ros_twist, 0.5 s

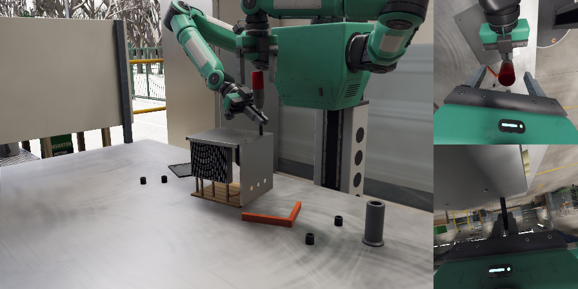R 499 109 232, 4 87 -49, -100 6 4, 10. L 505 96 352, -1 0 -100, -94 33 1, 86. Camera 1343 864 438, -64 -73 -24, -75 67 -3

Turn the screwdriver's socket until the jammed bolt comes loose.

right_twist: {linear: {x: -0.002, y: -0.001, z: 0.003}, angular: {x: -0.01, y: 0.01, z: 0.68}}
right_gripper: {position: 0.000}
left_twist: {linear: {x: -0.001, y: 0.003, z: 0.000}, angular: {x: 0.00, y: 0.00, z: 0.00}}
left_gripper: {position: 0.086}
